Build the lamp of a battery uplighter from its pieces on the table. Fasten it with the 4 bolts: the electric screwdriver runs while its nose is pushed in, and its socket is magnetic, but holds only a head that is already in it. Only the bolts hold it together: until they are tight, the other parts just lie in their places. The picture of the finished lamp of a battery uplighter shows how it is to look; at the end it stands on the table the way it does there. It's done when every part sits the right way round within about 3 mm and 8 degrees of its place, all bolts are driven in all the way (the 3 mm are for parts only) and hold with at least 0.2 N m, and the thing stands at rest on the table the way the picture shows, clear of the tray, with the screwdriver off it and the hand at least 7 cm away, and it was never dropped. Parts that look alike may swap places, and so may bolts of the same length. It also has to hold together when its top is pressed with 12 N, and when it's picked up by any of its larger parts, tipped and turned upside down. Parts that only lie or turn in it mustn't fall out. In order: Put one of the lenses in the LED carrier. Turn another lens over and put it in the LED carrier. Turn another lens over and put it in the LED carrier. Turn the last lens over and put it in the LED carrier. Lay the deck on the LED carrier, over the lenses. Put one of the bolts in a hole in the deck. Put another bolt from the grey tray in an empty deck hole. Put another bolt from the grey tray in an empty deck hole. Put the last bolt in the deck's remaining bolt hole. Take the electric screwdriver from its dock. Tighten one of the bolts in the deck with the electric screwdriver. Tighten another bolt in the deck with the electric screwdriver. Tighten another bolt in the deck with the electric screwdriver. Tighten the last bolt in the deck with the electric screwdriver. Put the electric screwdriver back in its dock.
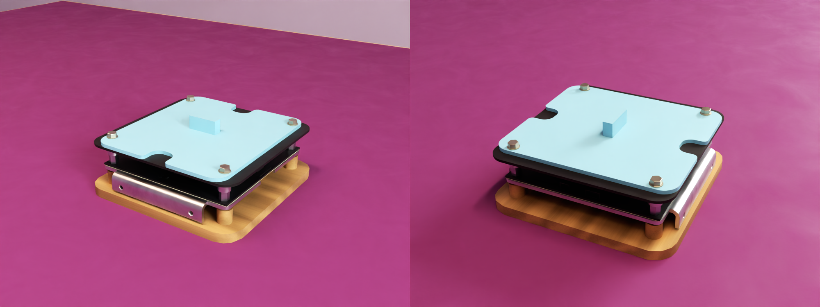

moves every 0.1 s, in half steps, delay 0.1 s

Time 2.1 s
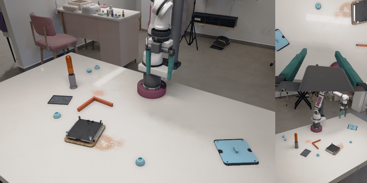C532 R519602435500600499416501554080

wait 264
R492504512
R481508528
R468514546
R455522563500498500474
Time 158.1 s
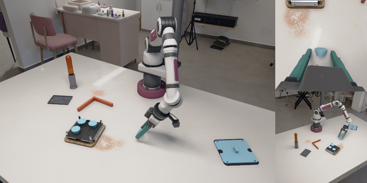C532 R500668427454587518537500593054

R500498500486500466500
R500498500488500466500
R500498500487500464500
R500498500485500464500
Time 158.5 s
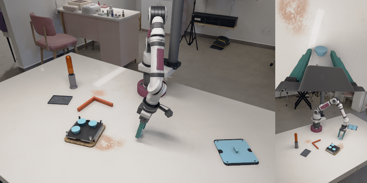C532 R500668427478597508537501593054

R498498500485500464500
R498500502485502464500
R500500500486502466500
R500498500486500466500
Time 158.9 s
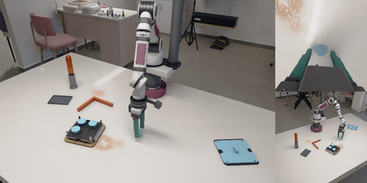C532 R499668427505600497538501593054

R500498500485500464500
R498498498485500464500
R498498498485500464500
R500498500486500466500
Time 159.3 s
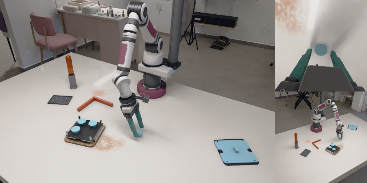C532 R499667427530594487538500592054

R498502502487498474500
R494508501491500483500
R496508501496500491500
hold
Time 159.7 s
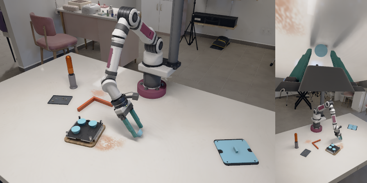C532 R498668428548585479538501592054

hold
hold
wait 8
R500502500
R498508500
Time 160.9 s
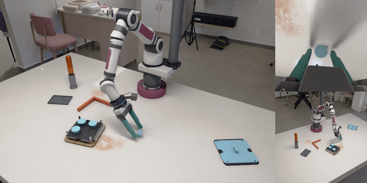C532 R498669428550584479538500593054

R498514500
hold
hold
hold
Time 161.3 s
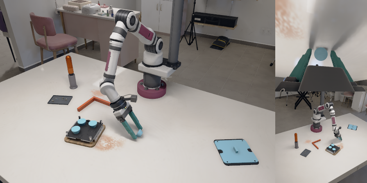C532 R498670428550584479538500593054

R500500500500500500478
hold
hold
hold
hold
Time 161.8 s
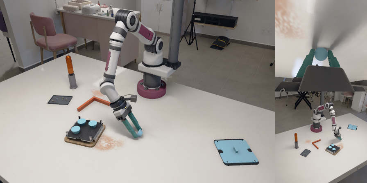C532 R498670428550584479538500593037

hold
R500500500500500500495
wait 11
R500488498
R500470498
R494450501503502504500
R488434500508504511500
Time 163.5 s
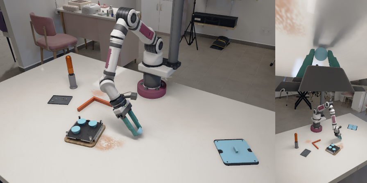C532 R498666428549585479538501592037

R477436498513506518500
R465446496519510525500
R455458498521512527500
R447468497519512529500
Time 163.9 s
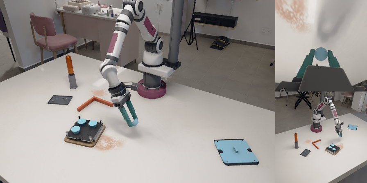C532 R492653427535593486544497590037

R442478496519510529500
R440484495522510531500
R438490495522512531500
R436494495520512531500
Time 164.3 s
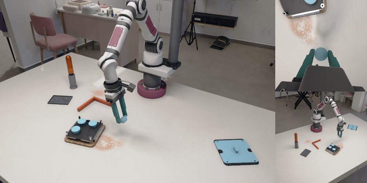C532 R479648426514599498552494585037

R434496496519510529500
R434498494519510529500
R434502494520512531500
R434504494520512531500
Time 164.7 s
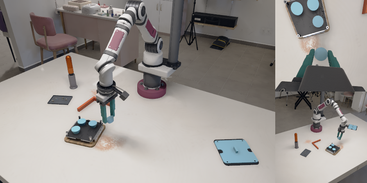C532 R465647425493599513560494579037

R434506496520510531500
R436512497520510531500
R438518497520510531500
R442524496520510531500
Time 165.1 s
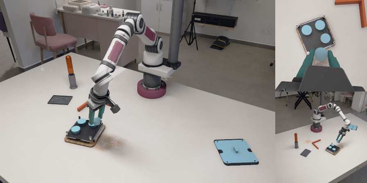C532 R451649425474592528568496573037

R453534496517508525500
R467546498511504518500
R479548498506502509500
R490542500
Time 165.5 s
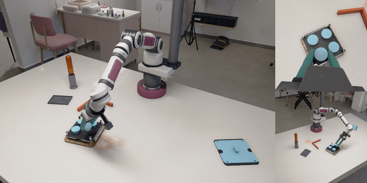C532 R442657424462584540572500569037

R498528500
R500512500
R500504500500500500500
hold
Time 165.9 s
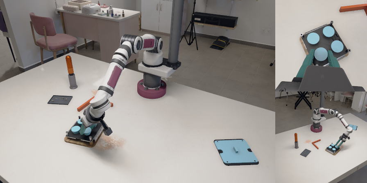C532 R442661424462583540573500569037

hold
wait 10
R502504500
R502508502
R500508502
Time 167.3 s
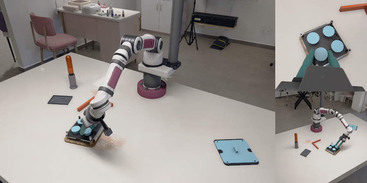C532 R442662424462583540573500569037

R500506500
hold
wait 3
R500502500500500500514
R500502500500500500507
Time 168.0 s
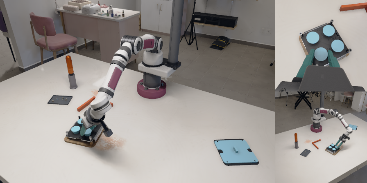C532 R442663424462583540573500569037

hold
hold
hold
hold
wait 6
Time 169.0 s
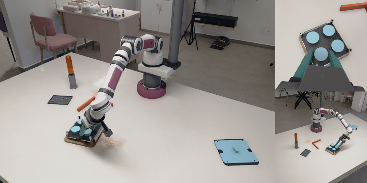C532 R442663424462583540573500569044

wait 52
R500496500
R502482500
R508468501
R526468497502496500500
R548474493502492498484
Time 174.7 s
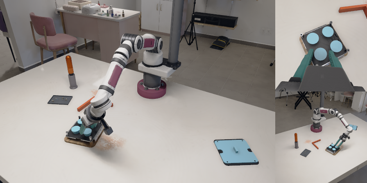C532 R443658424461583540572500569044

R570482493503482493500
R582488491504472491500
R581492489504468489500
R577496488504466489500
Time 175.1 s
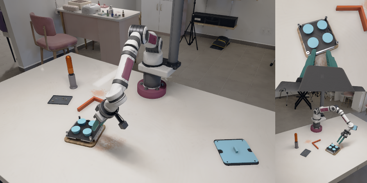C532 R456655422459584536562497578028

R575498486506464489500
R577500486506464487500
R577502488506466487500
R575502488504466487500
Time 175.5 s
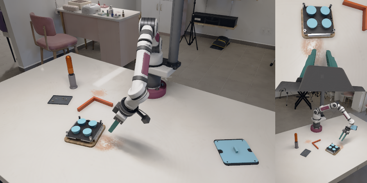C532 R473655419457586528539490592028

R575502486504464487500
R575502486506464487500
R575502488506464489500
R575502486504464489500
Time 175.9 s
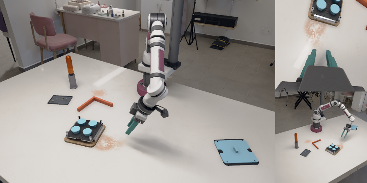C532 R492655416458589519509484598028

R575502486504464487500
R577502488506464487500
R575502488506464487500
R573502489504464487500
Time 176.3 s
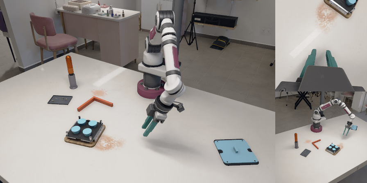C532 R507655414461591512484481597028

R574502491504466487500
R574500491504464487500
R574500491504464489500
R575502490504464489500
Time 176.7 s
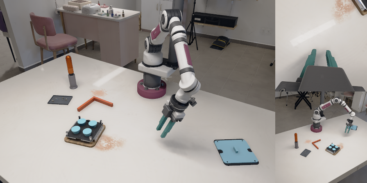C532 R523655412466594505457480588028

R577502490506464487500
R577500490506464487500
R577498490504464487500
R579498488504464487500
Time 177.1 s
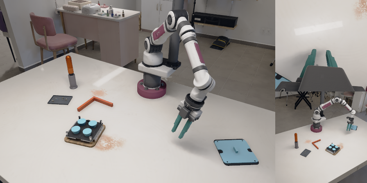C532 R540656411473596500434481572028

R577500488504464487500
R575502490504464487500
R578500492504464487500
R577500490504464487500
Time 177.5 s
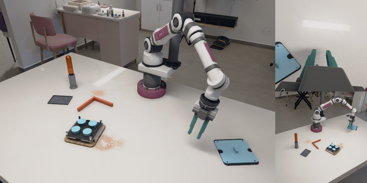C532 R557655409481598497415485551028

R577502490504464487500
R577504490504464487500
R575506488504464487500
R577508488504464487500
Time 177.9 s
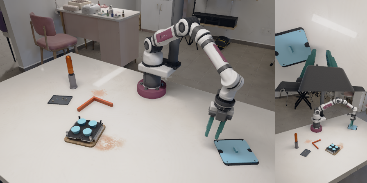C532 R574655408490599497404491526028

R583514487504466489500
R585520489504470489500
R573530489503478491500
R553536492499488494500
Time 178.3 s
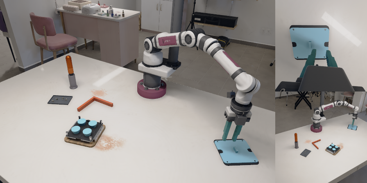C532 R592658406498600499400498501028

R530536495
R511530496500498498500
R501518496
hold
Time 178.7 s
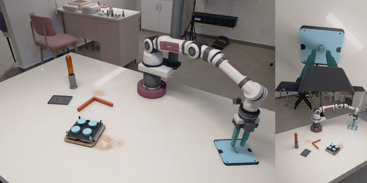C532 R599665405500600500400500495028

hold
hold
hold
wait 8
R500506500500500500494
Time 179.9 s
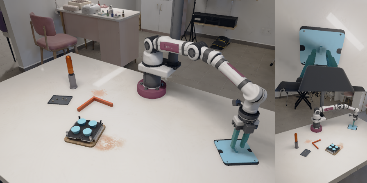C532 R599666405500600499400500495028

R500516502
R501524504
R498524502
R498518500
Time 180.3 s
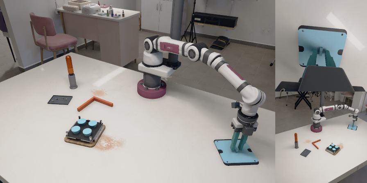C532 R599670405500600499400500495022

R500510500
hold
hold
R500500500500500500478
hold
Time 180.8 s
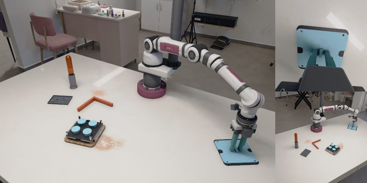C532 R599672405500600499400500495022

hold
hold
hold
hold
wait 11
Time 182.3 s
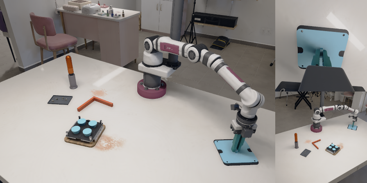C532 R599672405500600499400500495007

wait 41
R500494500
R500478500
R498462502
R489450504
R471446507500502500500
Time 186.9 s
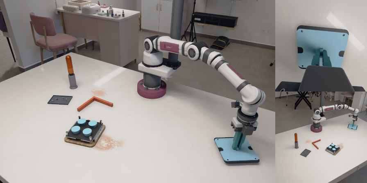C532 R599667405500600499400500495007

R445452512
R424462516502504502500
R409472516502506502500
R403482515502506502500
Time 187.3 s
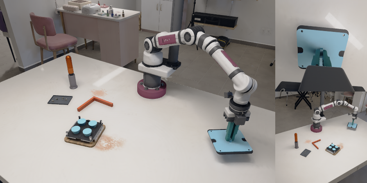C532 R588657407501600499400501497007

R399490516500506502500
R398494519500506502500
R396498521502506502500
R396500521502506502500
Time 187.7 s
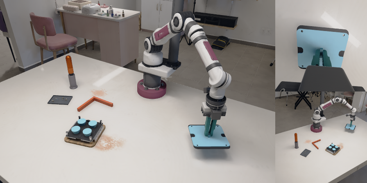C532 R567655411502600498400502501007

R398500519501506504500
R397498517501508504500
R397500515502508502500
R397500517502506502500
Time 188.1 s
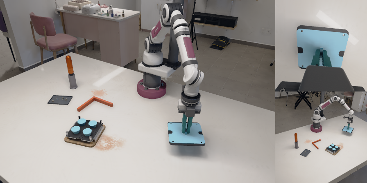C532 R545654414501600499400501506007

R398500519500506502500
R398500520500506502500
R396500521500506502500
R396500521501506504500
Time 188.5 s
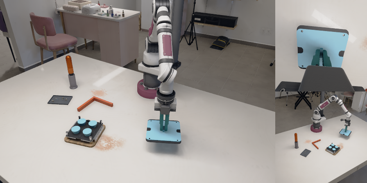C532 R523655418502600499401502511007

R396498519501506504500
R396498519502506502500
R398502519502506502500
R397504515500508502500
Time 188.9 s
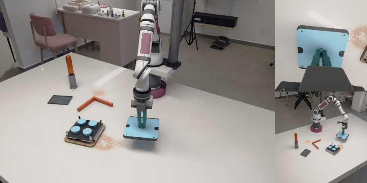C532 R498654423502600499401502516007

R397502515500508502500
R395500517501506504500
R395500517501506504500
R397500517500506502500
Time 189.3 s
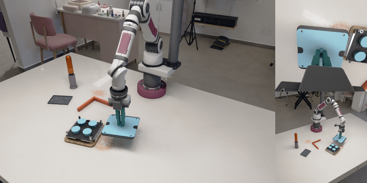C532 R478655426501600500402501520007

R395500517500506502500
R396502519500506502500
R402502518500506502500
R411504516
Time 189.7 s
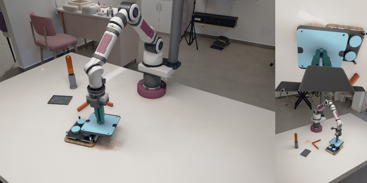C532 R456655429502600500403502525007

R429506511
R448510507
R472518503
R488520502
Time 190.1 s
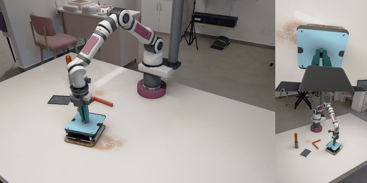C532 R441656432501600500404501526007

hold
R500502500
hold
hold
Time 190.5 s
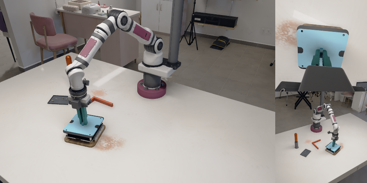C532 R440659432501600500404501526007

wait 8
R500500500
R500504500498502500500
R500506498
R498506498
R500506498
